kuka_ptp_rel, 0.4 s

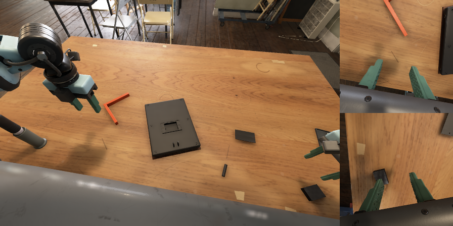R joints 138 83 -125 126 -95 78 -68, 367 -396 124, 0 0 -100, 93 36 0, 52. L joints 117 67 -92 120 -89 90 -127, 427 320 183, 0 0 -100, 1 -100 0, 54. Torso joints 416. Base. Head 9 54. Camera 181 11 553, 58 9 -81, 16 -99 0

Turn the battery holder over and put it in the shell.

R: PTP_REL {A1 -4.84, A2 9.47, A3 -2.13, A4 -0.64, A5 -6.71, A6 -3.71, A7 -8.52}
L: PTP_REL {A1 -0.02, A2 -0.03, A3 -0.01, A4 -0.07, A5 0.00, A6 -0.01, A7 -0.04}
